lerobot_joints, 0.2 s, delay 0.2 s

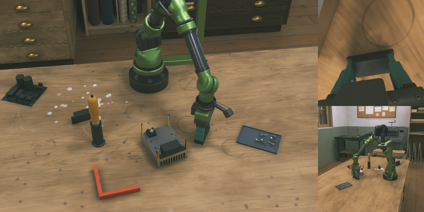R joints -18 29 7 112 -17 45 135, 357 158 30, -1 0 -100, -87 49 1, 63. Camera 1372 -139 1070, -74 10 -66, 13 99 0
{"j1.pos": -18.3, "j2.pos": 29.4, "j3.pos": 6.7, "j4.pos": 112.2, "j5.pos": -16.6, "j6.pos": 44.9, "j7.pos": 135.3, "grip.pos": 68}

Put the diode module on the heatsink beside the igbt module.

{"j1.pos": -15.7, "j2.pos": 22.2, "j3.pos": 4.5, "j4.pos": 110.8, "j5.pos": -16.6, "j6.pos": 54.6, "j7.pos": 133.6, "grip.pos": 54}
